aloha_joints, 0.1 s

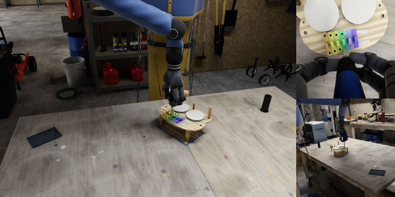R joints 82 3 -111 93 -68 -10 138, 638 175 189, 3 1 -100, 74 67 3, 10, tips 0 -18 157, 15 15 159, -15 14 159. Torso joints 948. Base. Camera 1640 344 793, -83 -24 -50, -28 96 0
[1.437, 0.045, -1.938, 1.621, -1.194, -0.183, 2.403, 0.07, 0.000, -0.018, 0.157, 0.015, 0.015, 0.159, -0.015, 0.014, 0.159, 0.948, 0.000, 0.000, 0.000]

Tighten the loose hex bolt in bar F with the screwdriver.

[1.433, 0.044, -1.941, 1.616, -1.190, -0.186, 2.399, 0.00, 0.000, -0.003, 0.147, 0.015, 0.001, 0.151, -0.015, 0.005, 0.156, 0.947, 0.000, 0.000, 0.000]
